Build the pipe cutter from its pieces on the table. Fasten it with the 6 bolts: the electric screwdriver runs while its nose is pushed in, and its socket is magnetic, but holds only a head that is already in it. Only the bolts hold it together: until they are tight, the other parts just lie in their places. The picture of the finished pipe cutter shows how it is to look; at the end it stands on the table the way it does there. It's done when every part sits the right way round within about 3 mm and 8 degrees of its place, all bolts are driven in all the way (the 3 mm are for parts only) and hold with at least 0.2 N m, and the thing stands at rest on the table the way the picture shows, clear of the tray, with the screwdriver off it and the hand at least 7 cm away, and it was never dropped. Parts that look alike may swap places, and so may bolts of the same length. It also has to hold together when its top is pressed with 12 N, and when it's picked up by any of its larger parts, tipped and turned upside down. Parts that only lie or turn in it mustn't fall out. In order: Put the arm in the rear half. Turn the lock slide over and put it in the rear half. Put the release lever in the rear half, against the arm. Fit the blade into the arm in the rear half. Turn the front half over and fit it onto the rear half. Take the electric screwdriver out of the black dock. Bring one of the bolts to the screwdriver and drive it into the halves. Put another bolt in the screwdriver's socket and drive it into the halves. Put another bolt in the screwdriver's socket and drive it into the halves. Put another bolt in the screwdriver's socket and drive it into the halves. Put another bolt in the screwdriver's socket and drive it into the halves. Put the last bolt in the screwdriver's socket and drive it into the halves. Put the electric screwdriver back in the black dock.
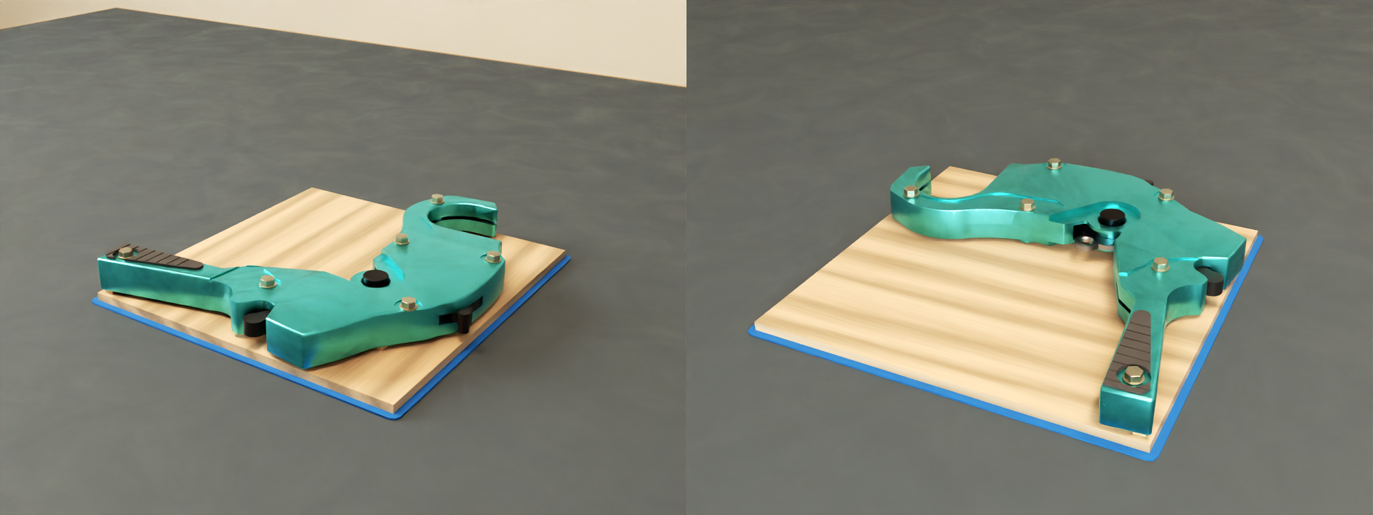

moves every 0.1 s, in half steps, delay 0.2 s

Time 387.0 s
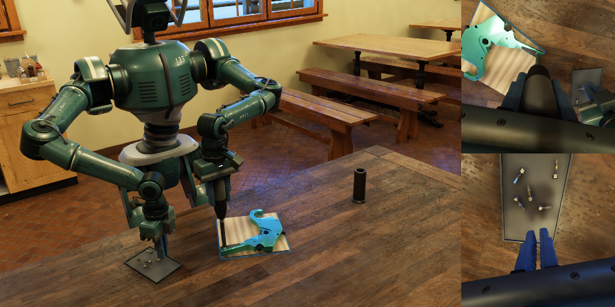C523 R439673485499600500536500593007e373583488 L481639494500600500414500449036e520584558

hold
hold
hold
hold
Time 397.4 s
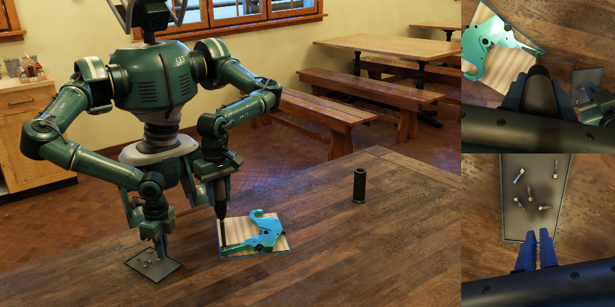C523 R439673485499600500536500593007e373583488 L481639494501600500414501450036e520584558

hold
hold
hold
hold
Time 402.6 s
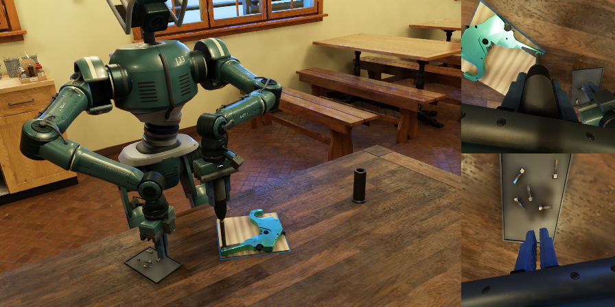C523 R439673485499600500536500593007e373583488 L481639494500600500414500450036e520584558

hold
hold
hold
hold
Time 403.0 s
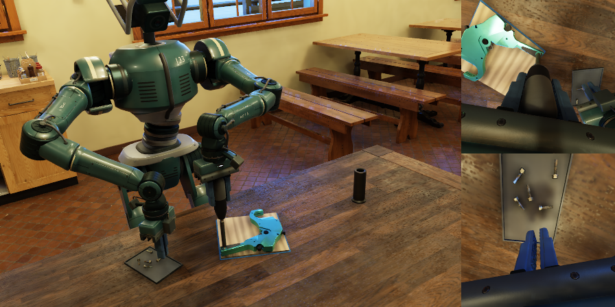C523 R439673485499600500536500593007e373583488 L481639494500600500414500449036e520584558

hold
hold
hold
hold
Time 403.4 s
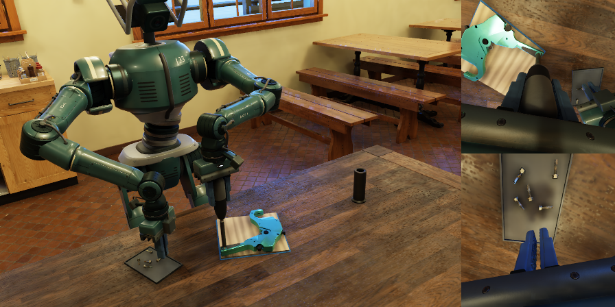C523 R439673485499600500536500593007e373583488 L481639494500600500414500450036e520584558

hold
hold
hold
hold
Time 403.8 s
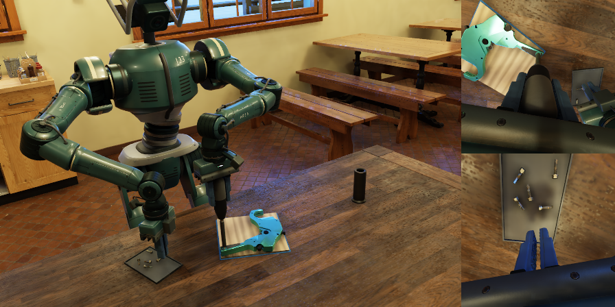C523 R439673485499600500536500593007e373583488 L481639494501600500414500450036e520584558

hold
hold
hold
hold
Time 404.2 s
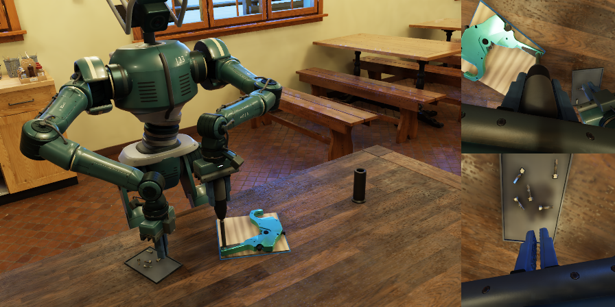C523 R439673485499600500536500593007e373583488 L481639494500600500414500449036e520584558

hold
hold
hold
hold
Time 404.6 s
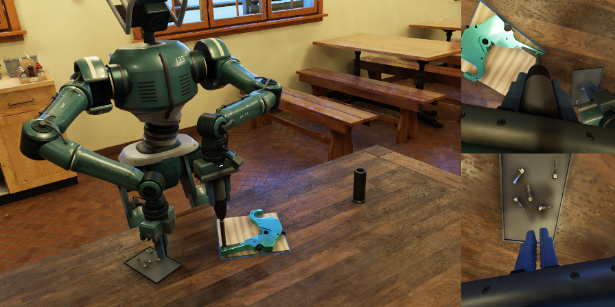C523 R439673485499600500536500593007e373583488 L481639494501600500414501450036e520584558

hold
hold
hold
hold
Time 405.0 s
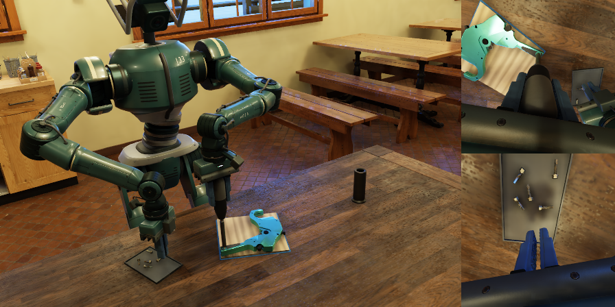C523 R439673485499600500536500593007e373583488 L481639494500600500414500450036e520584558

hold
hold
hold
hold
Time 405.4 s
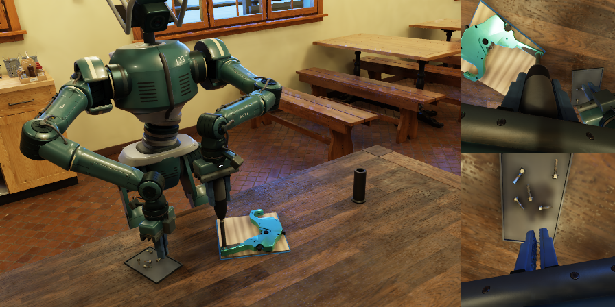C523 R439673485499600500536500593007e373583488 L481639494501600500414501450036e520584558

hold
hold
hold
hold
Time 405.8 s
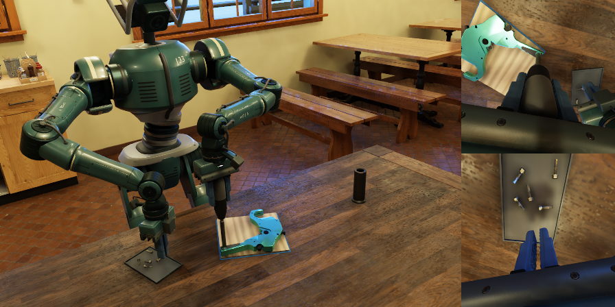C523 R439673485499600500536500593007e373583488 L481639494500600500414500449036e520584558

hold
hold
hold
hold
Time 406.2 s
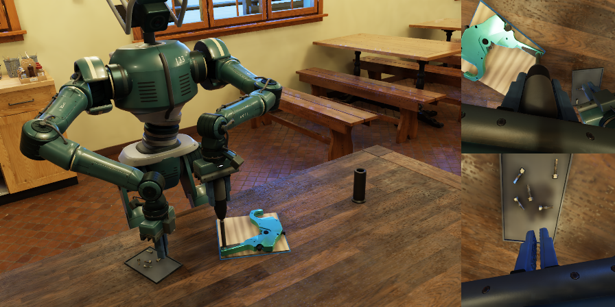C523 R439673485499600500536500593007e373583488 L481639494500600500414500450036e520584558

hold
hold
hold
hold
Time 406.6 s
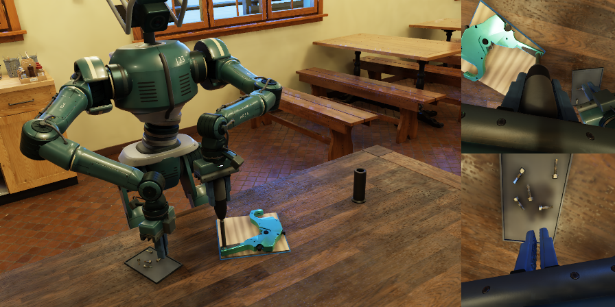C523 R439673485499600500536500593007e373583488 L481639494501600500414500449036e520584558

hold
hold
hold
hold
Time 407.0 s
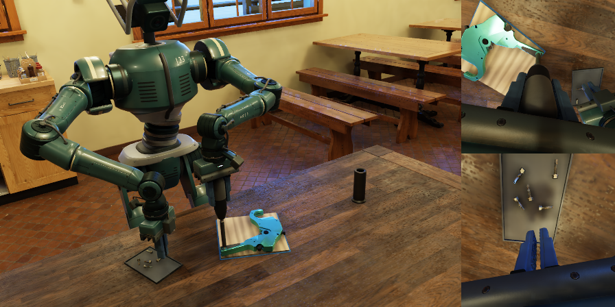C523 R439673485499600500536500593007e373583488 L481639494500600500414500450036e520584558

hold
hold
hold
hold
